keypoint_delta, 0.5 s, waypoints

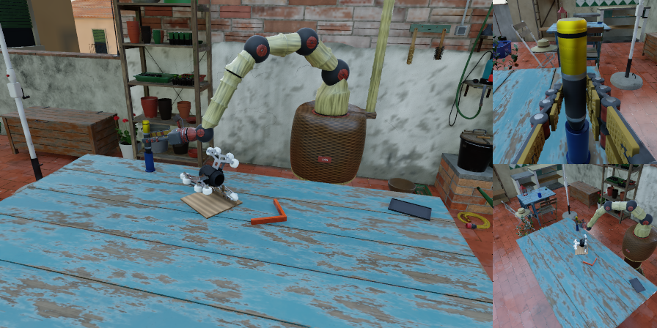R -438 503 1392, -95 20 23, 23 -1 97, 30. Base. Camera 664, 1 41 91, 100 -2 0

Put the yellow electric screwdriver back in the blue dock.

R501508500506499530492500472 B500500500
